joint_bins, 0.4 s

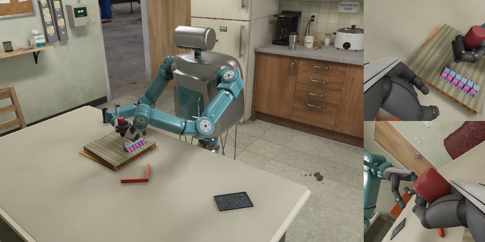R joints 32 22 -17 82 110 -71 13, 481 -77 170, -50 87 -3, 87 49 -8, 0, tips 35 65 101, 20 38 67, 5 38 65. L joints 65 13 -37 75 70 -99 34, 510 35 179, -66 -34 -68, -74 44 50, 14, tips 15 -26 124, 15 -68 125, 7 -44 74. Torso joints 267. Base. Camera 1224 1212 899, -58 -69 -43, -76 65 -3

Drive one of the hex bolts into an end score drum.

127 129 129 130 128 128 129 0 128 128 128 128 129 129 128 128 128 128 128 128 128 128 128 128 38 128 128 128 128 128 128 128 128 128 128 128 128 128
